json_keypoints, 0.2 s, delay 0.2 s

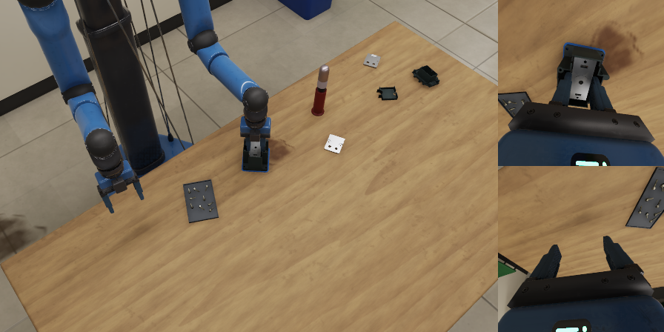R 444 -291 159, 21 -3 -98, 18 98 0, 80. L 477 170 72, 1 0 -100, 68 73 1, 35. Base. Camera 1246 -477 1359, -45 37 -81, 63 77 -1
{"right": {"points": [419.0, -287.1, 276.4, 434.9, -340.7, 159.0, 452.5, -241.8, 159.2]}, "left": {"points": [476.4, 170.2, 192.4, 496.2, 190.6, 72.6, 458.4, 150.2, 72.2]}, "base": [0.0, 0.0, 0.000]}

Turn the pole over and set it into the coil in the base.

{"right": {"points": [418.9, -287.2, 276.5, 434.8, -340.8, 159.0, 452.4, -241.9, 159.2]}, "left": {"points": [476.5, 170.2, 190.4, 493.1, 187.0, 70.5, 462.0, 153.8, 70.2]}}
